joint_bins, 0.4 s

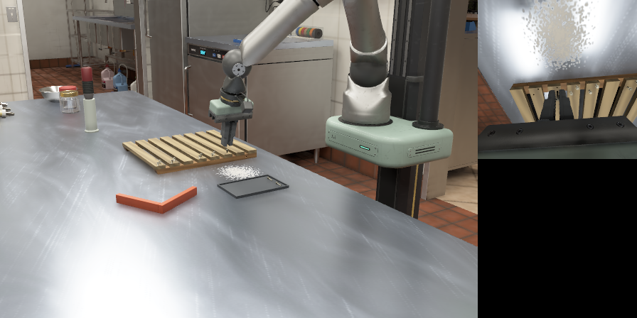R joints -42 41 -51 114 26 40 68, 504 -37 64, 0 -25 -97, 100 2 0, 6. Torso joints 447. Base. Camera 1164 1213 455, -46 -83 -30, -87 49 0

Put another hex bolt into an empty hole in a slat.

129 130 129 130 129 123 127 0 128 128 128 128
